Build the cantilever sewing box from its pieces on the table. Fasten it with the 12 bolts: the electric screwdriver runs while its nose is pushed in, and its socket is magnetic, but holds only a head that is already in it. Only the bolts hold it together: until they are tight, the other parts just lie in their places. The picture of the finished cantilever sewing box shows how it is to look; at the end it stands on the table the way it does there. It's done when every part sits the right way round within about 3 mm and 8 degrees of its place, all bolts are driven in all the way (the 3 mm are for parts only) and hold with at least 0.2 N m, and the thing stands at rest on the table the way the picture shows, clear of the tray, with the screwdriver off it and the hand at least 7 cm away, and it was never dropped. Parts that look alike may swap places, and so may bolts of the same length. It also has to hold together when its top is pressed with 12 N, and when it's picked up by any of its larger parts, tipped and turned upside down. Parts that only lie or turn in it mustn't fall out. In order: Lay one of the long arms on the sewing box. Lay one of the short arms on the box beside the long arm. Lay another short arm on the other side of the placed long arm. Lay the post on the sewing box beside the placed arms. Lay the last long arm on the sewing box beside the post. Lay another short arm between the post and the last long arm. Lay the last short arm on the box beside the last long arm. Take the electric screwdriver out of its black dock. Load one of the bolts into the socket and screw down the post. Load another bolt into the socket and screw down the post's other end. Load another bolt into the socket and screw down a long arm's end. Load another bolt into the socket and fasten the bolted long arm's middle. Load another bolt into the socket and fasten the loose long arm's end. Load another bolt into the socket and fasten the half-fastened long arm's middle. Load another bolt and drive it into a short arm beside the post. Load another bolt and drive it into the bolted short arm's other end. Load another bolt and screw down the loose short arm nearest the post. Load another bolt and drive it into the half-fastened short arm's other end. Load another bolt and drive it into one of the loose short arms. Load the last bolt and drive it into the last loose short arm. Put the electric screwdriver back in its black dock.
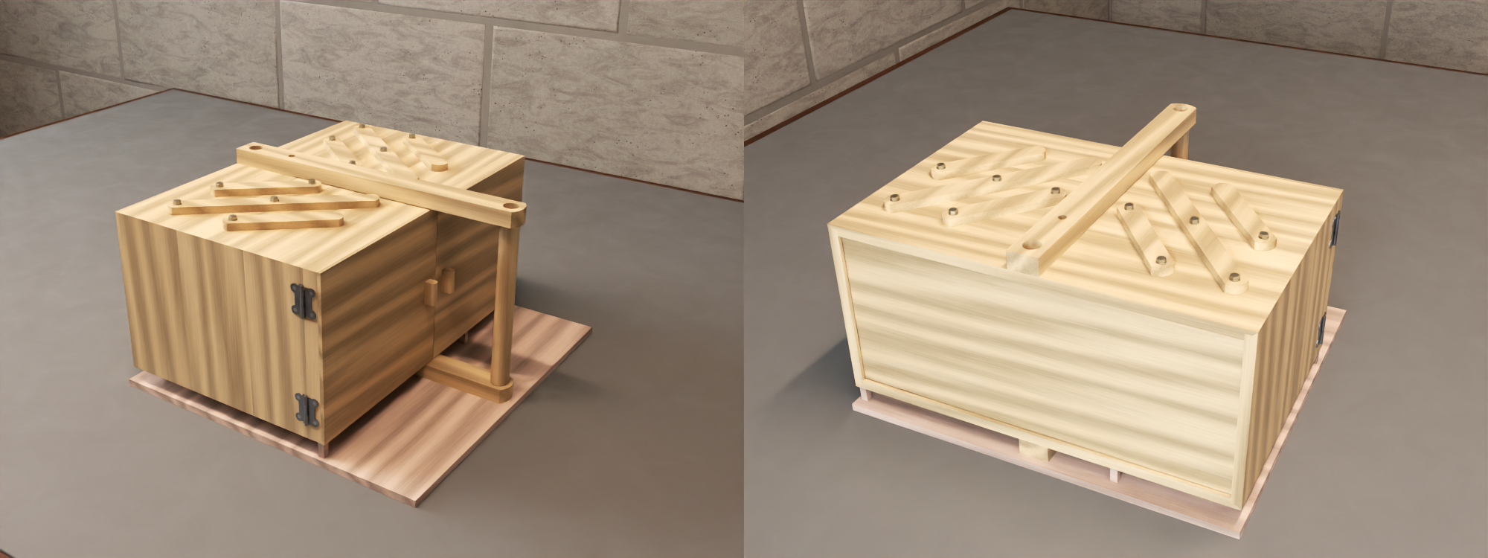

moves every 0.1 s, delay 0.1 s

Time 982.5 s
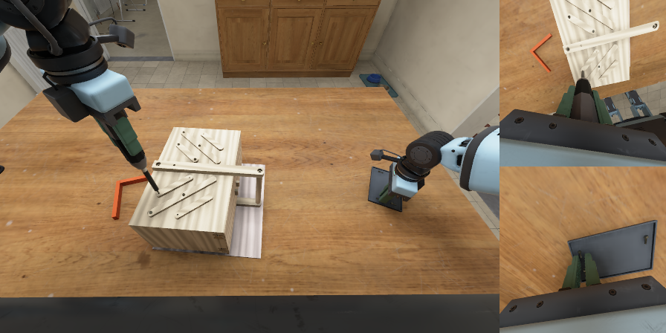C551 R604642333500600500542500591010e631548272 L448565313500600499586500448029e382527280

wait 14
R500501500
hold
R500502500
R500502500
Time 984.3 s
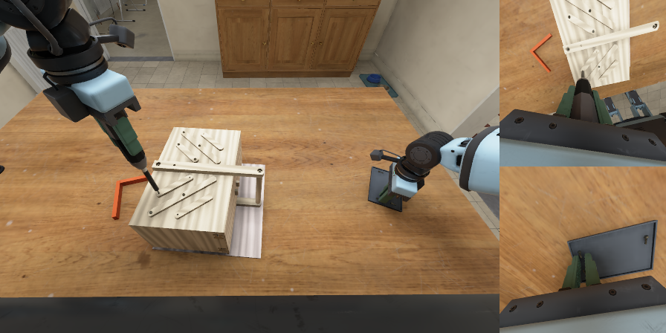C551 R604642333500600500543500591010e631548272 L448565314500600499586500448029e382527280

R500503500
R500503500
R500504500
R500504500
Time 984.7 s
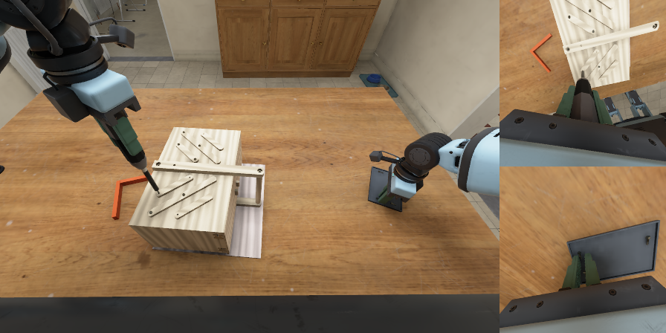C551 R604643333500600500543500591010e631549272 L448565314500600499586500448029e382527280

R500503500
R500500500
hold
hold
